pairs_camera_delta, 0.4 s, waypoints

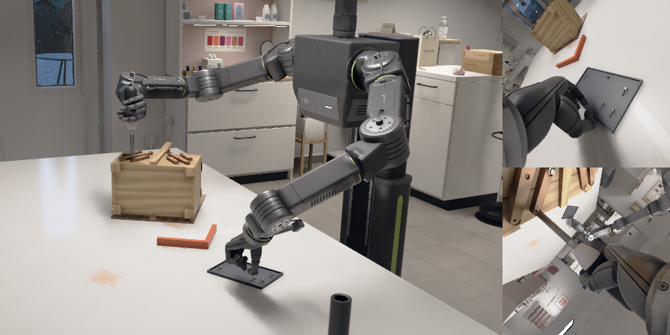R -343 -135 1726, -41 36 -84, 91 28 -32, 0, tips 13 39 102, 17 47 104, 4 28 97, -11 39 103, -24 39 91. L -11 234 1435, -4 96 26, 57 24 -79, 3, tips 14 -28 90, 15 -51 92, 5 -37 62, -9 -34 55, -18 -33 50. Base. Camera 622, 4 -97 -26

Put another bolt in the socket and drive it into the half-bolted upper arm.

R: position x=+0 y=+2 z=+0 rotation rx=+0.2 ry=+0.0 rz=-0.1 thumb thumb_x=-3 thumb_y=+12 thumb_z=-5 index index_x=+0 index_y=-9 index_z=-3 middle middle_x=+0 middle_y=-1 middle_z=+0 little little_x=+1 little_y=-1 little_z=+0 | L: position x=+0 y=+0 z=+0 thumb thumb_x=+0 thumb_y=+0 thumb_z=+0 index index_x=+0 index_y=+0 index_z=+0 middle middle_x=+0 middle_y=+0 middle_z=+0 ring ring_x=+0 ring_y=+0 ring_z=+0 little little_x=+0 little_y=+0 little_z=+0 | base forward=+0 left=+0 turn_left=+0.0
